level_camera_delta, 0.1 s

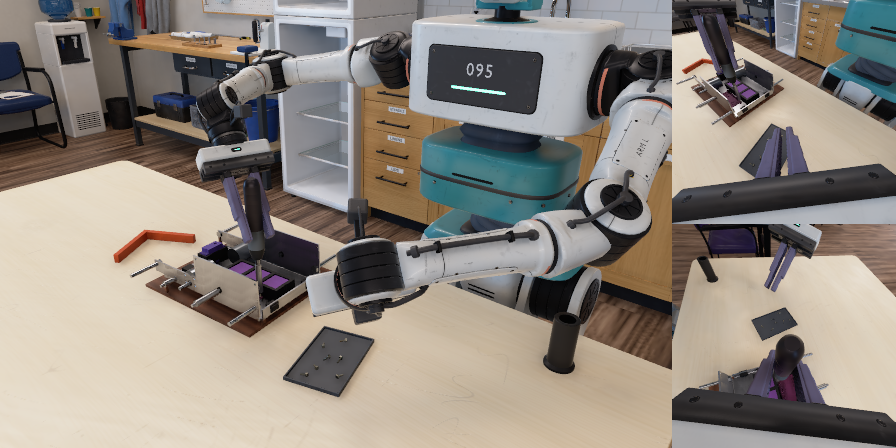R -142 415 864, 31 77 -56, -88 0 -48, 30. L 19 444 695, -5 63 78, 98 -14 17, 9. Base. Camera 577, 0 42 91, 100 1 0

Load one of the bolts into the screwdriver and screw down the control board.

R500502501500500500470 L500500500500500500501 B500500500
